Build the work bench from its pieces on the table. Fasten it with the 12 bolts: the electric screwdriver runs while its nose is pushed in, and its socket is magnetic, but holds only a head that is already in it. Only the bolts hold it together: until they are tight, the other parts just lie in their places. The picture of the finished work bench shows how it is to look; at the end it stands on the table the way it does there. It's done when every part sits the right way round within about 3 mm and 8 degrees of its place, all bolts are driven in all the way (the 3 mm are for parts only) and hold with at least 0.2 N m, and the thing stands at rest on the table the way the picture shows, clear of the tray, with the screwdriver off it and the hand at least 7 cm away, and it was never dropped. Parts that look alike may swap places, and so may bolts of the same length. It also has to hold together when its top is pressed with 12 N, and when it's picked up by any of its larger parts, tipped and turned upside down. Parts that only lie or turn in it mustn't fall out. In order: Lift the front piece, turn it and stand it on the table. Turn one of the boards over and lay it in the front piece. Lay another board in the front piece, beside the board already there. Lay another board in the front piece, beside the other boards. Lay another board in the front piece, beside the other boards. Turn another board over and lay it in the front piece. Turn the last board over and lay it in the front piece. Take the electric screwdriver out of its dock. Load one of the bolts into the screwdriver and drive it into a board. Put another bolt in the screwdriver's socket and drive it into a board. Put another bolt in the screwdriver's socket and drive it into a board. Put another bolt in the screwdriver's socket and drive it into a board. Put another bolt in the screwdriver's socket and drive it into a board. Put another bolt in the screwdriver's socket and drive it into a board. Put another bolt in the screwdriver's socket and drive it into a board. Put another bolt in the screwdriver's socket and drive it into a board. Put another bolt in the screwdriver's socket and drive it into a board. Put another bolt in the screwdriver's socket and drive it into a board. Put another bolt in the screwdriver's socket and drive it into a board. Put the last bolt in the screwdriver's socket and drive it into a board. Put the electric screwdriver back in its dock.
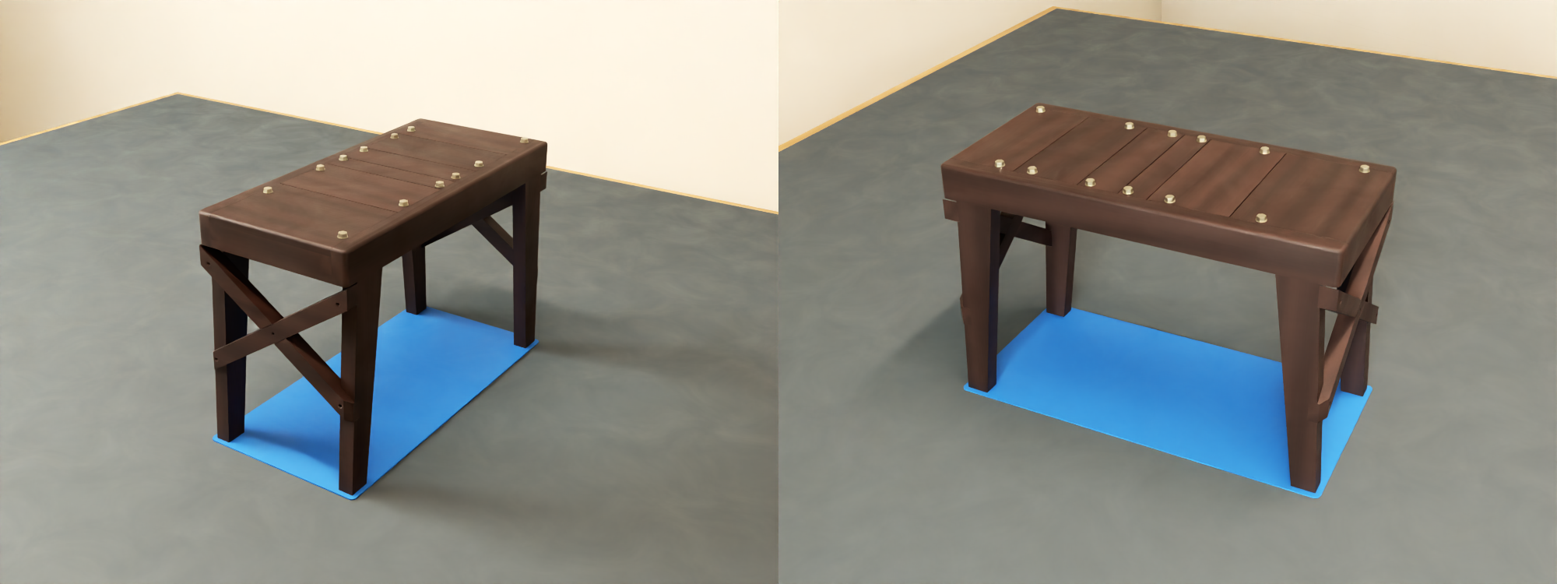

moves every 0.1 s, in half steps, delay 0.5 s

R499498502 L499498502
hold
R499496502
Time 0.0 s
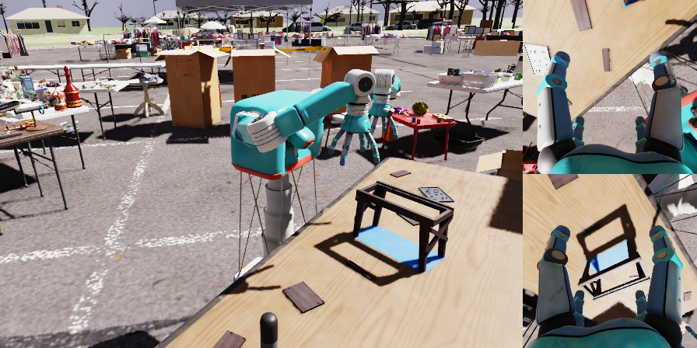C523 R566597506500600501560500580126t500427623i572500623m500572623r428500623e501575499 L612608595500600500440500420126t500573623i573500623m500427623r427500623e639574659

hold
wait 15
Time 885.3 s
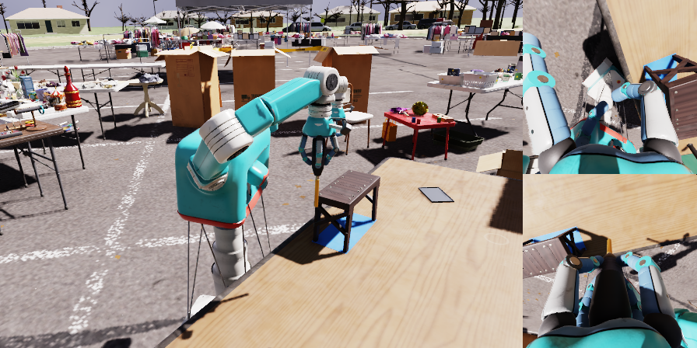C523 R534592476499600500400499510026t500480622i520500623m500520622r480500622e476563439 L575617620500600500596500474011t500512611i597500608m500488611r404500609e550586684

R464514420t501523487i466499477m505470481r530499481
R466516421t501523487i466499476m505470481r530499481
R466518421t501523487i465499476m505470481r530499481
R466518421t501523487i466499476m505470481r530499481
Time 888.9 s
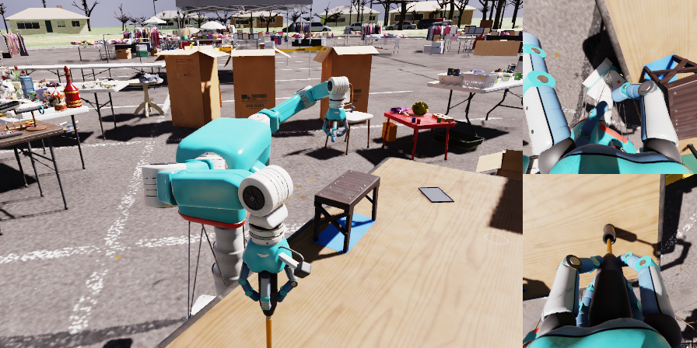C523 R499621382499600500400499510026t500480622i520500623m500520622r480500622e445583428 L575617620500600500596500473011t500512611i597500608m500488611r404500609e550586684

R497504500t501523487i466498476m504470481r530498481
R499504502t501523487i466498476m504470481r530498481
R499504502t501523487i466498476m504470481r530498481
R499504502t501523487i466498476m504470481r530498481
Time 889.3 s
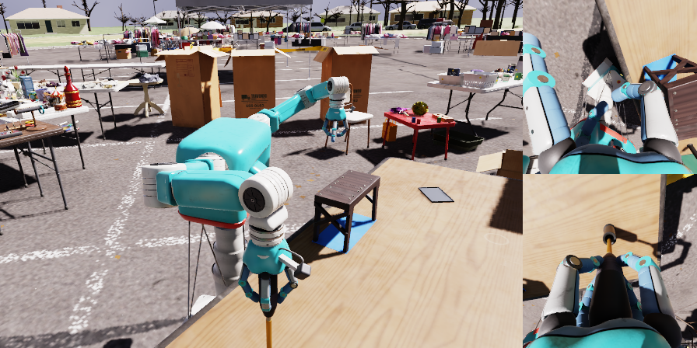C523 R498622382500600500400500510026t500480622i520500623m500520622r480500622e444584428 L575617620500600500596500473011t500512611i597500608m500488611r404500609e550586684

R499504502t501523487i466498476m504470481r530498481
R499502502t501523487i466498476m504470481r530498481
Rt501523487i466498476m504470481r530498481
Rt501523487i466498476m504470481r530498481
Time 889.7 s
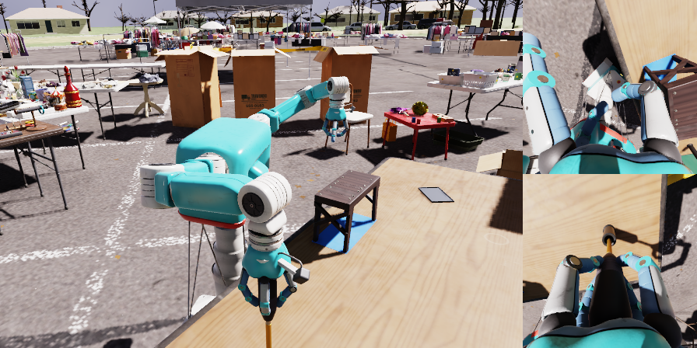C523 R498624382500600499400500510026t500480622i520500623m500520622r480500622e443584428 L575617620500600500596500473011t500512611i597500608m500488611r404500609e550586684

R497494500t501523486i466498476m504470481r530498481
Rt501523486i466498476m504470481r530498481
R499496502t501523487i466498476m504470481r530498481
R499504502t501523487i466498476m504470481r530498481
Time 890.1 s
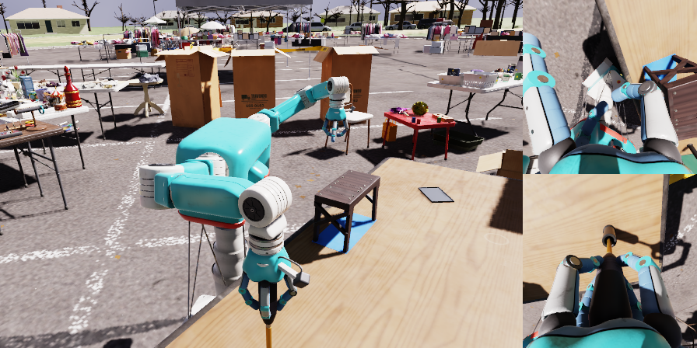C523 R498626382500600499400500510026t500480622i520500623m500520622r480500622e443584428 L575617620500600500596500473011t500512611i597500608m500488611r404500609e550586684

R497514500t501523487i466498476m504470481r530498481
R497530500t501523486i466498476m504470481r530498481
R498544499t501523486i466498476m504470481r530498481
R500550500t501523487i466498476m504470481r530498481
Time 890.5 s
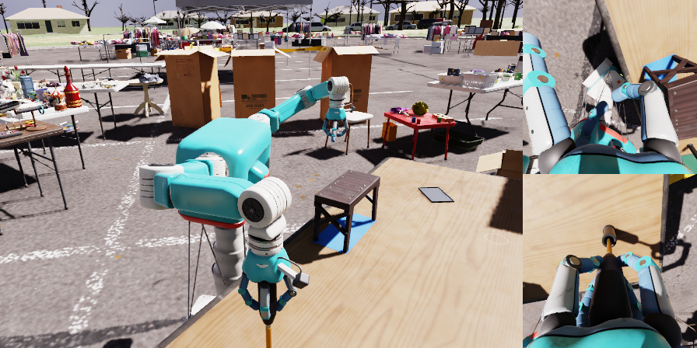C523 R498626382500600499400500510026t500480622i520500623m500520622r480500622e443584428 L575617620500600500596500473011t500512611i597500608m500488611r404500609e550586684

R500550500t501523487i466498476m504470481r530498481
R497548500t501523487i466498477m504470481r530498481
R497544500t501523487i466498477m504470481r530498481
R499532502t501523487i466498476m504470481r530498481
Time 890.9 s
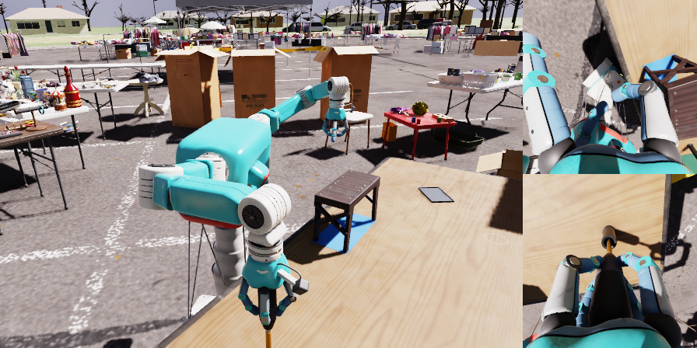C523 R498632382500600499400500510026t500480622i520500623m500520622r480500622e442585428 L575617620500600500596500473011t500512611i597500608m500488611r404500609e550586684

R500518500t501523487i466498476m504470481r530498481
R499506502t501523487i466498476m504470481r530498481
Rt501523486i466498476m504470481r530498481
Rt501523486i466498476m504470481r530498481
